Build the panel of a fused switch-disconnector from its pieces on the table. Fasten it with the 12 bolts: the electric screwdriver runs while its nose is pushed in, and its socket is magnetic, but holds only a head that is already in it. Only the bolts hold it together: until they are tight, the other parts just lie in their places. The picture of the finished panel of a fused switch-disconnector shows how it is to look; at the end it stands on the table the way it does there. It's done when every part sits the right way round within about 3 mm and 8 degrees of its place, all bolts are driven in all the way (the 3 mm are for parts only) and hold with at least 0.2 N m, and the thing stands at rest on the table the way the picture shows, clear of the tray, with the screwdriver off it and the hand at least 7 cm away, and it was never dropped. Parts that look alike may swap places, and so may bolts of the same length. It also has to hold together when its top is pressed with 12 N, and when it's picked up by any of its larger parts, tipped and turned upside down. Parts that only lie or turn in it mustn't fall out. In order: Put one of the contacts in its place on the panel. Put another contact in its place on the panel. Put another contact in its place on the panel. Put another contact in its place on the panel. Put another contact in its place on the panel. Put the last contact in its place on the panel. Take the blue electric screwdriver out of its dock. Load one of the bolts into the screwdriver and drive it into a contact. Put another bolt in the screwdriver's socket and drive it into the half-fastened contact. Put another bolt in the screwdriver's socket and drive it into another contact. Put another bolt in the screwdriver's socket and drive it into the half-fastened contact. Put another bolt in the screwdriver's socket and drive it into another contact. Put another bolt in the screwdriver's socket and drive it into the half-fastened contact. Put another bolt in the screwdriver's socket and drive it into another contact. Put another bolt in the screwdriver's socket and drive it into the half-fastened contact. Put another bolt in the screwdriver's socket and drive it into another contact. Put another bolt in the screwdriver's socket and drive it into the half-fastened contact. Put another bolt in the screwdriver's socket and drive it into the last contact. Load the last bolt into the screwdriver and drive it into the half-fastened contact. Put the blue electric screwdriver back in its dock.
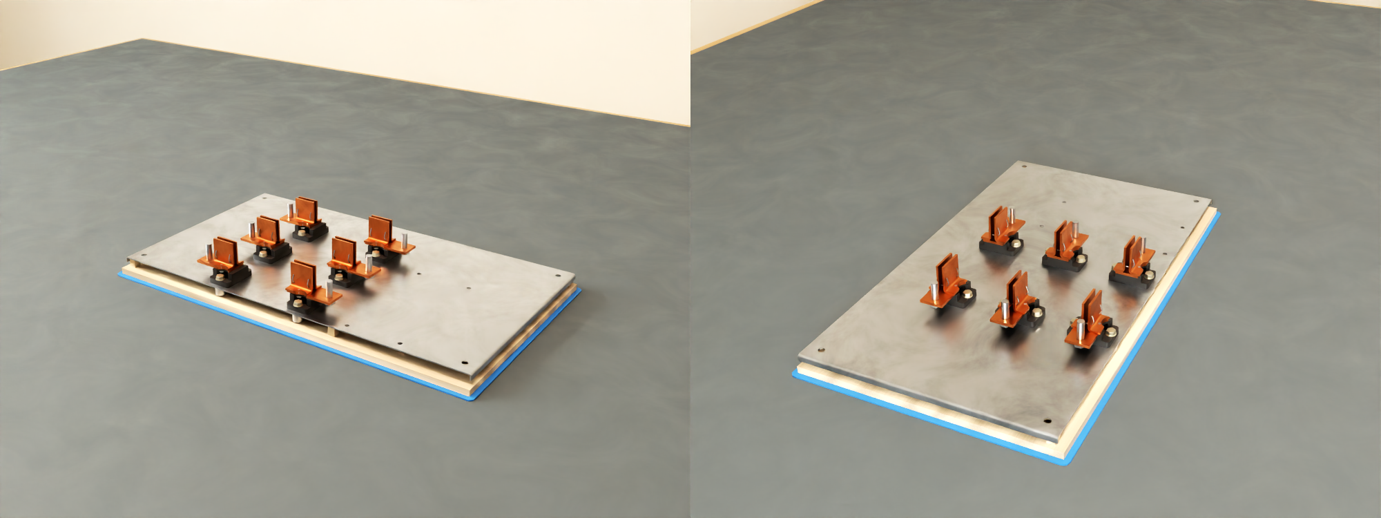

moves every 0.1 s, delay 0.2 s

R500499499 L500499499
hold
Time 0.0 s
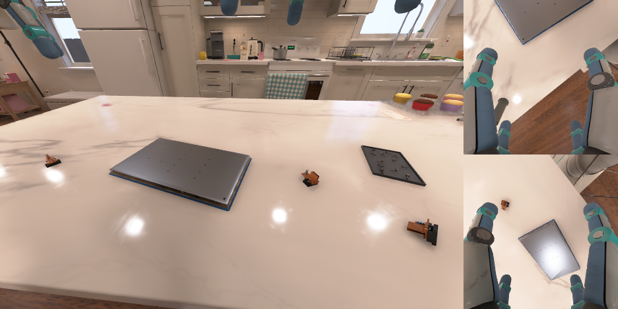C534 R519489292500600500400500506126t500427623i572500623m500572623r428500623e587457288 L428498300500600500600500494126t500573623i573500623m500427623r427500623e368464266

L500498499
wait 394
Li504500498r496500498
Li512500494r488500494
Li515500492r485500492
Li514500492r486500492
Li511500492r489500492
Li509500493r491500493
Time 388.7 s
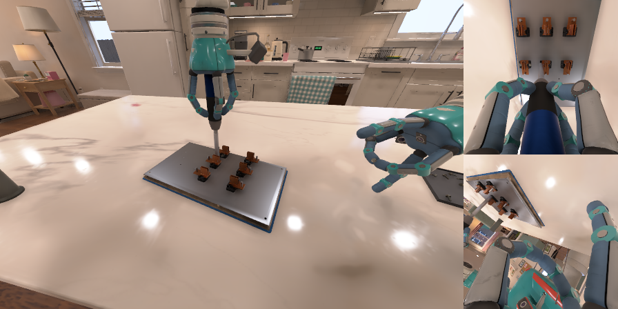C534 R558538302419558490512500401000t500495610i575500622m500506610r425500622e622522240 L491526332500600500533500406023t500519622i518500621m500482621r481500621e424470305

R490496499 Li462497469r539497467
R493497499 Li462497469r539497467
R496497499 Li462497469r539497467
R498498500 Li462497469r539497467
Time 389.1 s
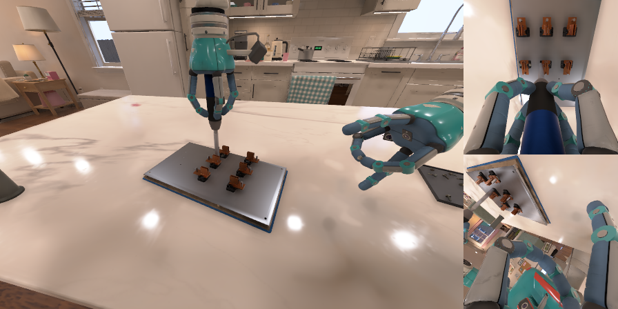C534 R552537302419558490512500401000t500495610i575500622m500506610r425500622e620523241 L491526332500600500533500406023t500519622i518500621m500482621r481500621e424470305

R499498500 Li462497469r539497467
Li462497469r539497467
Li462497469r539497467
Li462497469r539497467
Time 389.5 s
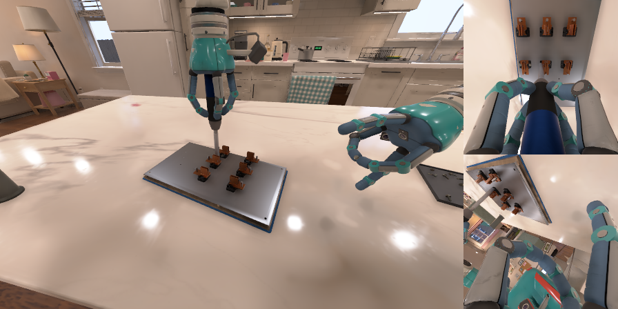C534 R552537302419558490512500401000t500495610i575500622m500506610r425500622e620523241 L491526332500600500533500406023t500519622i518500621m500482621r481500621e424470305

Li462497469r539497467
Li462497469r539497467
Li462497469r539497467
Li462497469r539497467
Li462497469r539497467
L500503499t500477486i467498477m500535472r534498475
L499504500t500491496i486498493m500516492r515498493
L499506500499500500500t500501500i501500500m500500501r500500501
Lt500502500i502500500m500498500r498500500
Lt500498500i496500499m500504499r504500499
Lt500485493i477500488m500523488r523500488
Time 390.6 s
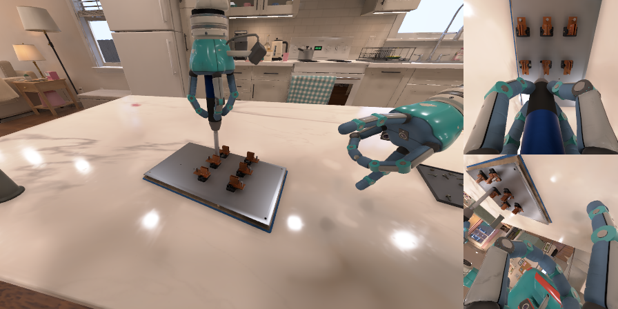C534 R552537302419558490512500401000t500495610i575500622m500506610r425500622e620523241 L491526333501600500533500406027t500521622i519500622m500481622r479500622e424470305

L499505499t500474484i464500474m500536474r537500474
Lt500470479i461500467m500540466r540500467
Lm500539467
hold
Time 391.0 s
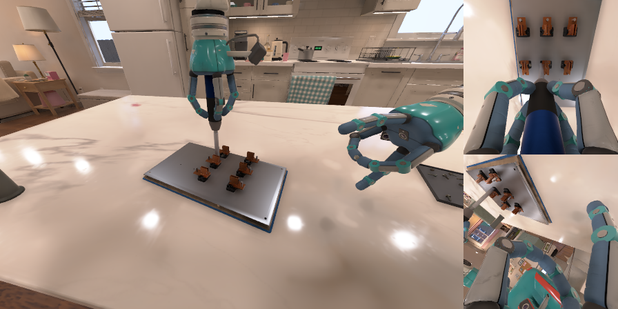C534 R552537302419558490512500401000t500495610i575500622m500506610r425500622e620523241 L491527333501600500533500406023t500519621i518500621m500482621r481500622e424470305

Lt500472480
hold
L499504499
L499502499
L499498499
L500490498499500500500
L502483498499499499500
L507474496498497496500
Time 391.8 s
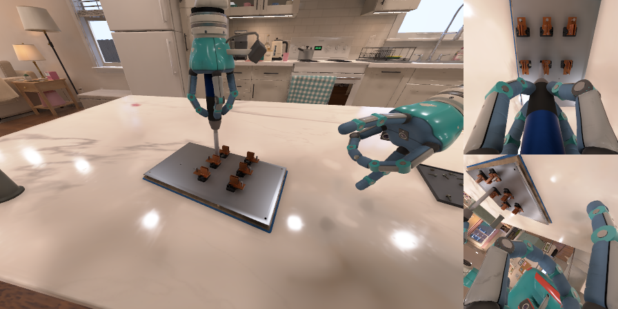C534 R552537302419558490512500401000t500495610i575500622m500506610r425500622e620523241 L491525332501600499533499406023t500519621i518500621m500482622r481500622e424469305

L513469492497495493500
L520470489495491489500
L528473487493488485500
L533475485492486482500
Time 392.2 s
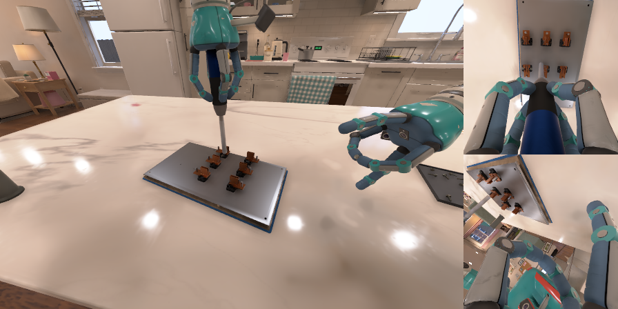C534 R552536302419558490512500401000t500495610i575500622m500506610r425500622e620523241 L496514330511599495540491409023t500519621i518500621m500482621r481500622e424466305

L535477483490485481500
L536479482489485481500
L536481482488485481500
L532485480489488484500
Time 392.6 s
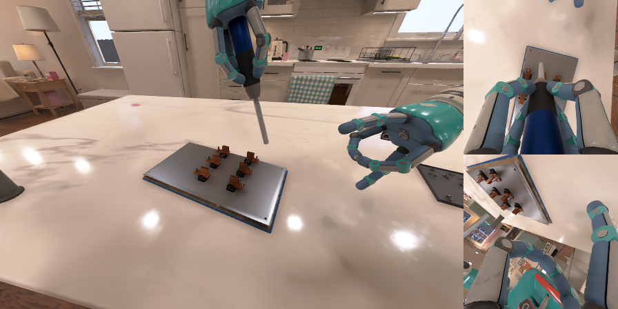C534 R552537302419558490512500401000t500495610i575500622m500506610r425500622e620523241 L512505323539591487553466422023t500519621i518500621m500482621r481500622e425469305

L526490479491491488500
L519495479494494492500i462500468
L512500482497497496500
L507501485499499498500
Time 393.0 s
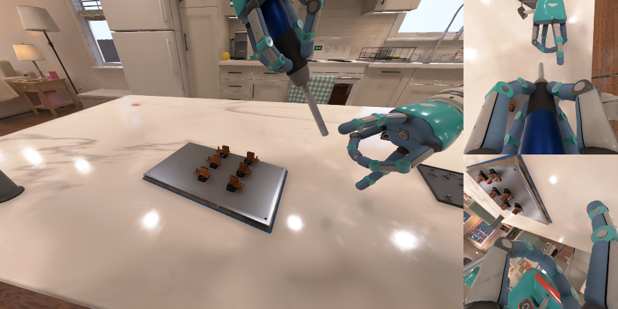C534 R552537302419558490512500401000t500495610i575500622m500506610r425500622e620523241 L524501314557580482555446436023t500519621i518500621m500482621r481500622e426474304

L504501487
L502501491
L501500495
hold
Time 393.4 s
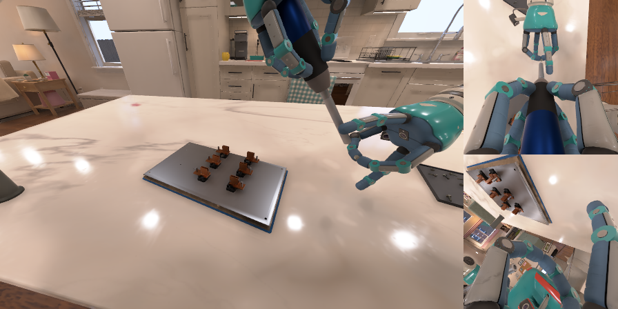C534 R552537302419558490512500401000t500495610i575500622m500506610r425500622e620523241 L527503309559579482555445437023t500519621i518500621m500482621r481500622e426476304

hold
Lt500472481
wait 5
L500498498
hold
hold
L499497499
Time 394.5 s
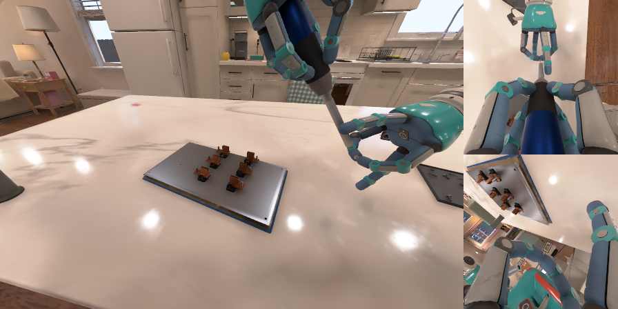C534 R552537302419558490512500401000t500495610i575500622m500506610r425500622e620523241 L527503308559579482555445437023t500519621i518500621m500482621r481500622e426476304

hold
Lm500539466
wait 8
Rm500493494
hold
hold
hold
hold
hold
hold
hold
Li462499468
Li462499468
Li462499468r539499467
Li462499468r539499467
Li462499468r539499467
Li462499468r539499467
L501498499i462499468r539499467
L503501499501501500500i462499468r539499467
L506505499502501500500i462499468r539499467
L507506499502502499500r539499467
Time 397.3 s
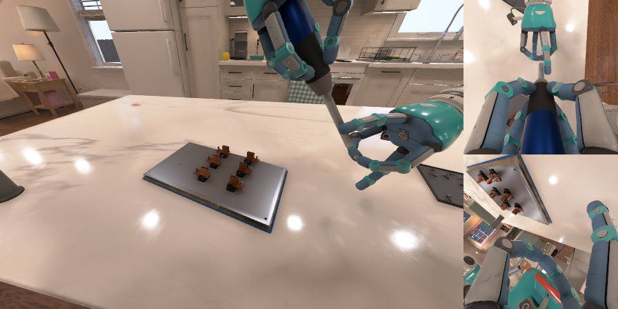C534 R552537302419558490512500401000t500495610i575500622m500506610r425500622e620523241 L527504308559579482554445436023t500519621i518500621m500482621r481500622e427476304

L507504499501502499500i462499469r539499467
L505503499501502500500i462499469r539499467
L503501499502502500500i462499469r539499467
L502500499r539499467
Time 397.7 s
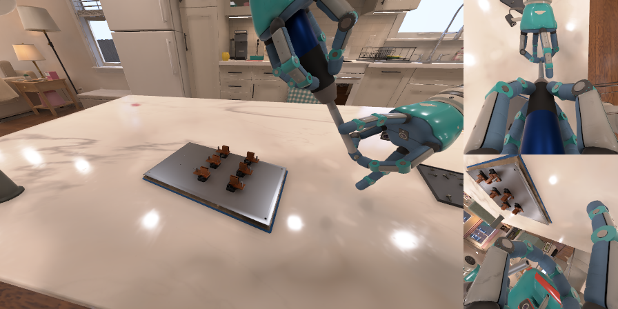C534 R552537302419558490512500401000t500495610i575500622m500506610r425500622e620523241 L530506308559579482553446434023t500519621i518500621m500482621r481500622e429478304

L501499499501501499500i462499468r539499467
L501499499501501499500i462499468r539499467
L501499499i462499469r539499467
L501499498i462499469r539499467
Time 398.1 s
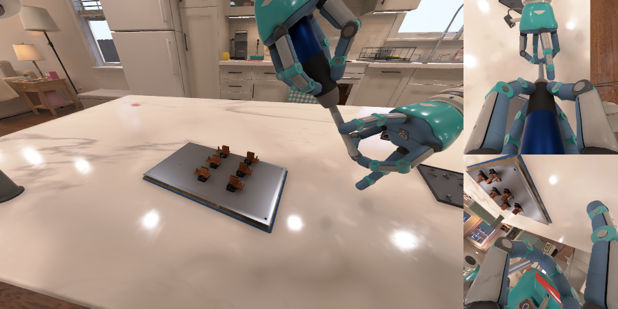C534 R552537302419558490512500401000t500495610i575500622m500506610r425500622e620523241 L531508308559579482551447432023t500519621i518500621m500482621r481500622e430478304

L501499498i462499469m499539466r539499467
Li462499469m499539466r539499467
L500498498i462499469m499539466r539499467
Li462499469m499539466r539499467
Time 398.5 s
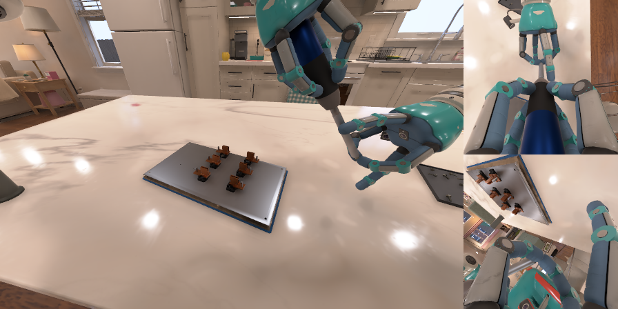C534 R552537302419558490512500401000t500495610i575500622m500506610r425500622e620523241 L531508308559579482551447432023t500519621i518500621m500482621r481500622e430478304

L500498498i462499469m499539466r539499467
L500498498i462499469m499539466r539499467
Li462499469m499539466r539499467
L500497498i462499469m499539466r539499467
L500498498i462499469m499539466r539499467
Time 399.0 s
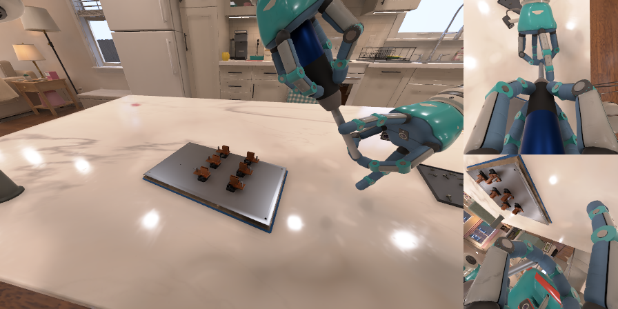C534 R552537302419558490512500401000t500495610i575500622m500506610r425500622e620523241 L532508308559579482551447432023t500519621i518500621m500482621r481500622e430479304

L500498499498497501500i462499469m499539466r539499467
L500499499496496501500i462499469m499539466r539499467
L501499500501502500500i462499469m499539466r539499467
L501498500506508499500i462499469m499539466r539499467
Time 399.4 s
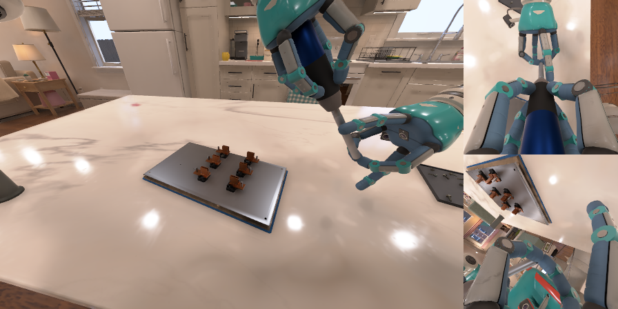C534 R552537302419558490512500401000t500495610i575500622m500506610r425500622e620523241 L532508308559579482553446435023t500519621i518500621m500482621r481500622e430478304

L501498499502502500500i462499469m499539466r539499467
L500499499494492502500i462499469m499539466r539499467
L499499500490486503500i462499469m499539466r539499467
L500499500489485503500i462499469m499539466r539499467
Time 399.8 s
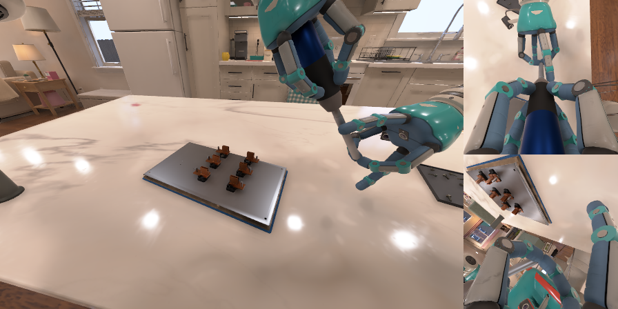C534 R552537302419558490512500401000t500494610i575500622m500506610r425500622e620523241 L532509308558579482553446435023t500519621i518500621m500482621r481500622e431478304

L500498499489485503500i462499469m499539466r539499467
L500498499490486503500i462499469m499539466r539499467
L500498499494491502500i462499469m499539466r539499467
Li462499469m499539466r539499467
